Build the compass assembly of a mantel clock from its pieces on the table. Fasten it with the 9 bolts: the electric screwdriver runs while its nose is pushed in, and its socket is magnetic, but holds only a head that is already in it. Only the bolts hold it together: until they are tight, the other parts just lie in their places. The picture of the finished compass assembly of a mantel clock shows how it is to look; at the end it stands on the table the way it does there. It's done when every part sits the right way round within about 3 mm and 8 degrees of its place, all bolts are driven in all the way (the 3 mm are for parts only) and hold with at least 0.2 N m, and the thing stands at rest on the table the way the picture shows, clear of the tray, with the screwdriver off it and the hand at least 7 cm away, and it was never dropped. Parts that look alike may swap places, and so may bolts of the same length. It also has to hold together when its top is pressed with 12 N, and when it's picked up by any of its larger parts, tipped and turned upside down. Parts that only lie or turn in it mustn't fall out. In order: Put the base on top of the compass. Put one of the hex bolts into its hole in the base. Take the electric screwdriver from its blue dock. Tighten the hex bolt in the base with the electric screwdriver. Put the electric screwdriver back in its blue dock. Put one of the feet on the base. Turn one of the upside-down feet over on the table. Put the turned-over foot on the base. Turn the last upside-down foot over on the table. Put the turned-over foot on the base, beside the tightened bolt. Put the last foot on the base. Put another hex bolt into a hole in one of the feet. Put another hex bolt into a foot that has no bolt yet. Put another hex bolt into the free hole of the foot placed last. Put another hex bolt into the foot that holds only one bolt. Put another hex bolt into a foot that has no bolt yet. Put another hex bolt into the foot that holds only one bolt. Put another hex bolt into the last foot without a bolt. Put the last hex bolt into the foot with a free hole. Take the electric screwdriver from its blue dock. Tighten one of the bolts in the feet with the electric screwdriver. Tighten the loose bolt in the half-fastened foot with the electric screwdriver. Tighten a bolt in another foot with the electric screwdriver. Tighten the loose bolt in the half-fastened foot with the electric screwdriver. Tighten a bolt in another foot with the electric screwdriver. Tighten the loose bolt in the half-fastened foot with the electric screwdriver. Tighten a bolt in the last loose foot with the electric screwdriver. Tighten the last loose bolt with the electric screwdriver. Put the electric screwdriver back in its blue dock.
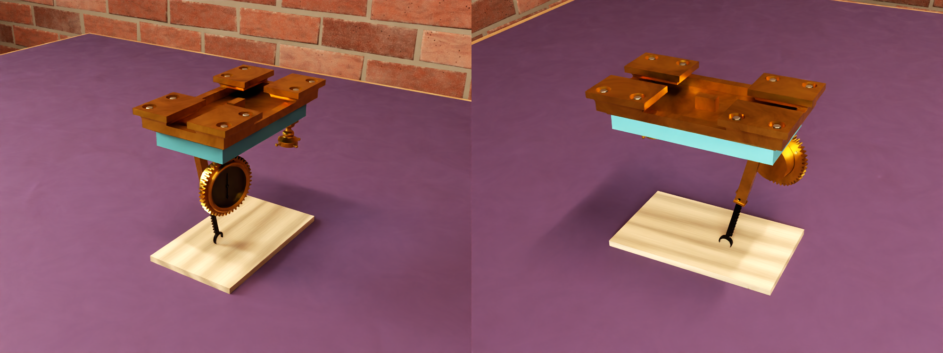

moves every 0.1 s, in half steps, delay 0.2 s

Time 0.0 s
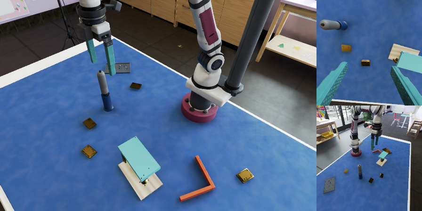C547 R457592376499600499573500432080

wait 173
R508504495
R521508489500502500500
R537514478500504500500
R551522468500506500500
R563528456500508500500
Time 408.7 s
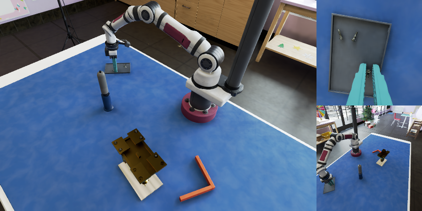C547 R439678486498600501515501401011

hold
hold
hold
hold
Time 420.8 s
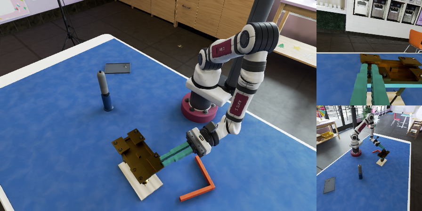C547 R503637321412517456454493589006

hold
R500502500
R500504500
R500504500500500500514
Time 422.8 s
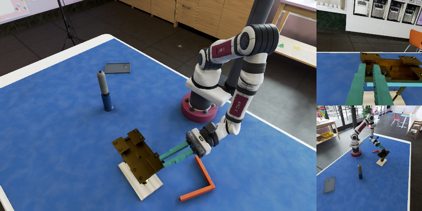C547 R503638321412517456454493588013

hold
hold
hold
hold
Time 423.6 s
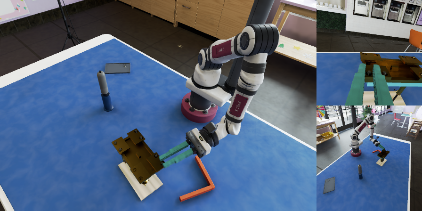C547 R503638321412517456454493588013

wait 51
R500498500
R499492502
R500486504500502500500
R497482512495508497500
R491480525489518495500
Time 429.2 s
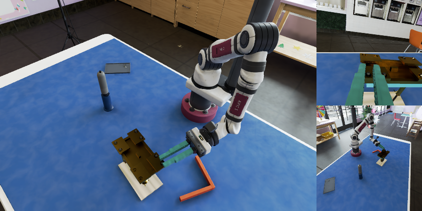C547 R503636322412517456454493589013

R484482549481532493500
R478486569476544490504
R475492586470554488500
R476498596464560489500
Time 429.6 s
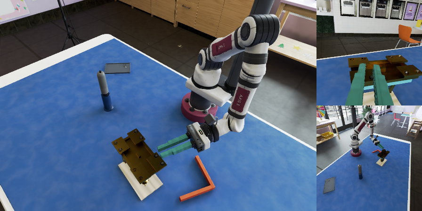C547 R500633331406518472473506596013

R475498600460564492497
R473498601459564493500
R472500598460564496500
R473502596459564498500
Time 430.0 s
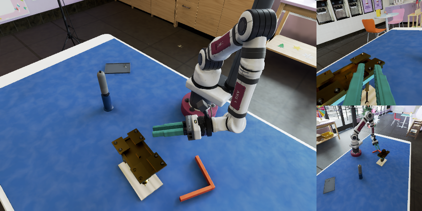C547 R495632351403522509516534593015

R477502594460566501500
R480500593460566503500
R482500593460566508500
R484502594460566511500
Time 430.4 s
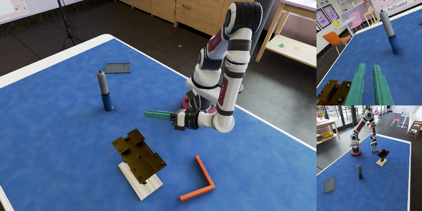C547 R490632370415530543553557563014

R488504591464566513500
R488506591464566516500
R487506593463568517500
R485506592464570520500
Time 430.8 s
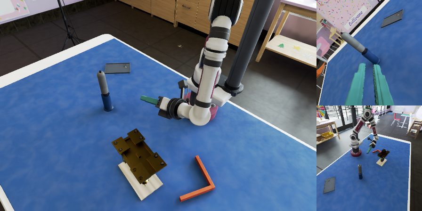C547 R487633388439540568566573516014

R485510592466570524500
R485514592467570527500
R485516592470572529500
R483518591472572530500
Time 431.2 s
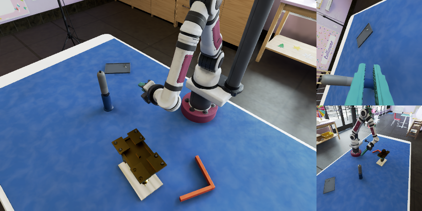C547 R483635407470552580549580466014

R483520588475572529500
R482522585476572530500
R480524582478574531500
R478524581482574533500
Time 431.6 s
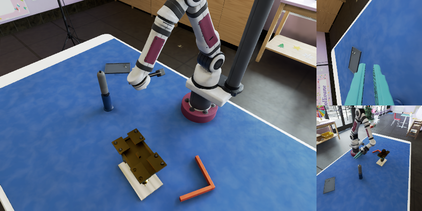C547 R479639425500565576506576435014

R478526581483574534500
R477528582485574535500
R474530583486574534500
R471532581488576535500
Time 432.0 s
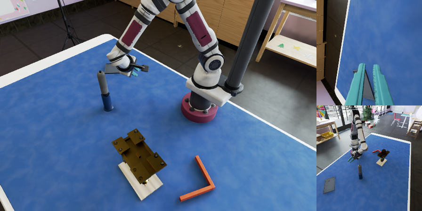C547 R474645441521577560453562437014

R471534584490576534500
R473536589490578534500
R473536592490578534500
R473534592493580534500
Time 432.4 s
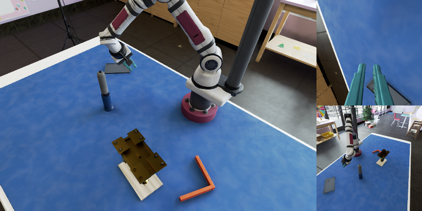C547 R467651459530588537414542470014

R472536591495582535500
R466540592495584535500
R464544591495584535500
R464546591496582533500
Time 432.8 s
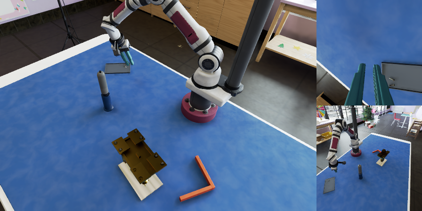C547 R461659478524596515405520524014

R465546587499580532500
R465546582498574529500
R470542566499558525500
R479538548500542519500
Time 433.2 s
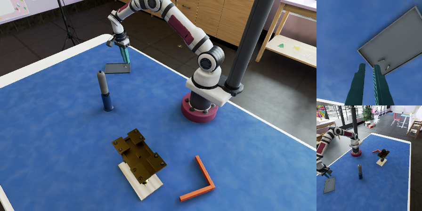C547 R454668496508600502431504572014

R489530529503524511500
R496520514501510506500
hold
hold
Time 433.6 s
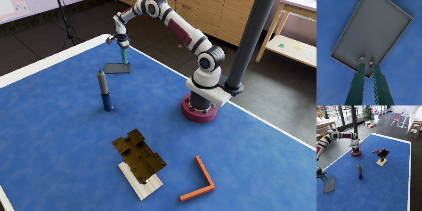C547 R451674503500600500447500585014

hold
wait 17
R498500499
R497500501500500500496
R497502501
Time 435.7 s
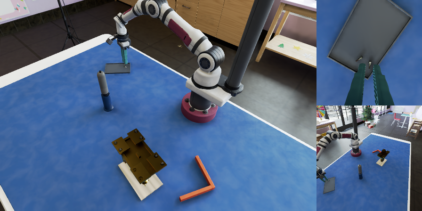C547 R451674503499600501447499585014

hold
R498504499
R498506499
R500506500
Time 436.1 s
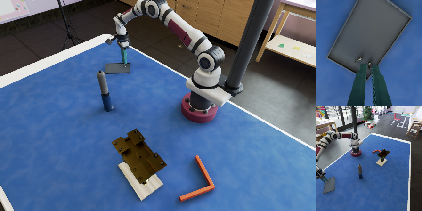C547 R451674503500600501447499585010

R500506500
R500506500
R498506499
R500506500
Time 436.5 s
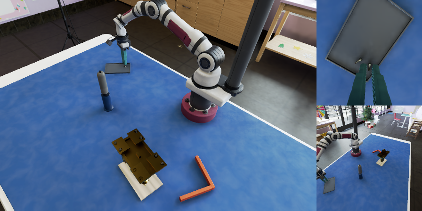C547 R451676503500600501447499585010

R500506500
R501506503
hold
R502502501
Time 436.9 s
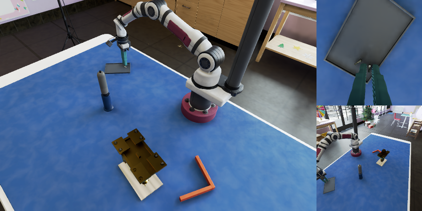C547 R451677503499600501447499585010

R502502501500500500490
hold
hold
hold
hold
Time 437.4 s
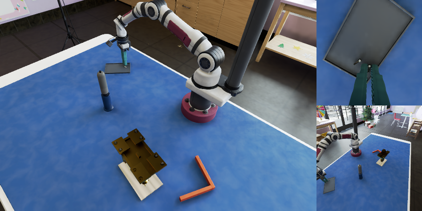C547 R451677503499600501447499585006

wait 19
R500502500500496500500
R500502500500484500500
R501500498500464500500
R501500498500444500500
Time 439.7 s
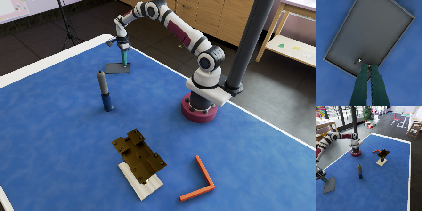C547 R451677503499600501443499582006

R500500500500426500500
R500500500500418500500
R500500500500418500500
R500500500500428500500
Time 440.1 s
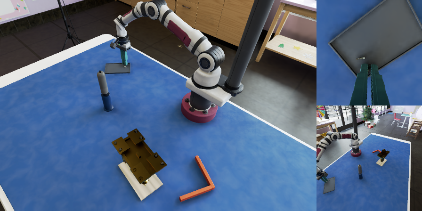C547 R450677503499600501411499546006

R500500500501448498500
R500500500501468498515
R500500500500484500508
hold
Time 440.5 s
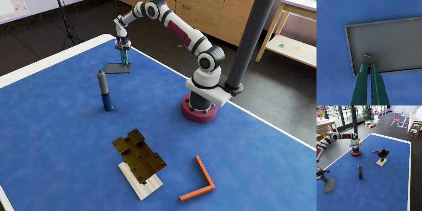C547 R450677502499600501400499507006

hold
hold
hold
hold
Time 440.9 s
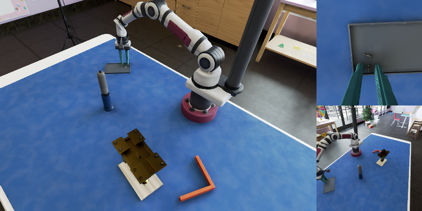C547 R450677502499600501400499505018

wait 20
R500498500
R500496500500500500505
R499492497
R498488492
